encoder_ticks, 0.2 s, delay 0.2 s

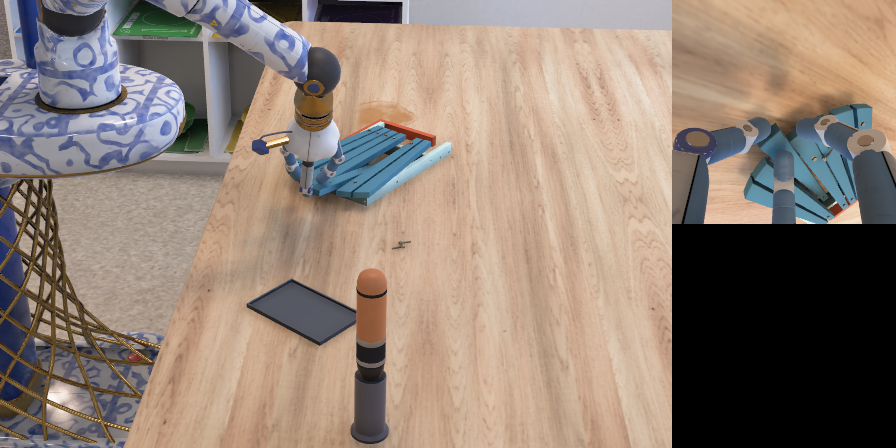R joints 62 60 52 100 -30 55 -88, 470 -113 59, -9 38 -92, 7 92 38, 25, tips 0 -21 146, 18 10 146, -18 10 147. Torso joints 522. Base. Camera 632 -1795 903, -6 87 -48, 100 7 0
2756,2727,2641,3183,1701,2671,1045,25,0,-21,146,18,10,146,-18,10,147,522,0,0,2048

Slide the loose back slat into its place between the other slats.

2755,2731,2638,3183,1699,2667,1045,27,0,-22,147,19,11,147,-19,11,147,522,0,0,2048
